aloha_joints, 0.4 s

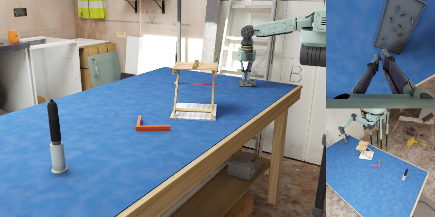R joints 85 106 -98 101 -76 79 60, 645 -291 62, 0 0 -100, -72 -69 0, 6. Torso joints 616. Base. Camera -122 1554 529, 56 -77 -32, -81 -58 -1
[1.481, 1.845, -1.713, 1.766, -1.323, 1.381, 1.051, 0.05, 0.616, 0.000, 0.000, 0.000]

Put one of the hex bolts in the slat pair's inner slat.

[1.372, 1.901, -1.630, 1.843, -1.258, 1.433, 1.028, 0.00, 0.616, 0.000, 0.000, 0.000]
